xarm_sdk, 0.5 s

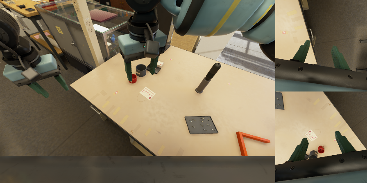R 439 -12 332, 0 0 -100, -38 92 0, 70. L 419 298 269, 0 0 -100, -49 87 0, 56. Base. Head 0 52. Camera 178 0 570, 62 0 -79, 0 -100 0
right.set_servo_cartesian([438.9, -11.9, 332.2, 180.0, -0.1, -157.5])
right.set_gripper_position(541)
left.set_servo_cartesian([418.7, 297.5, 269.2, -180.0, 0.0, -150.6])
left.set_gripper_position(431)
base.move(0.0, 0.0, 0.0)
head.move(-0.1, 52.0)

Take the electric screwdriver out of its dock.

right.set_servo_cartesian([450.9, -41.9, 327.8, 180.0, 0.0, -162.5])
left.set_servo_cartesian([418.7, 297.4, 269.3, -180.0, 0.0, -150.6])
base.move(-0.1, -0.2, 0.0)
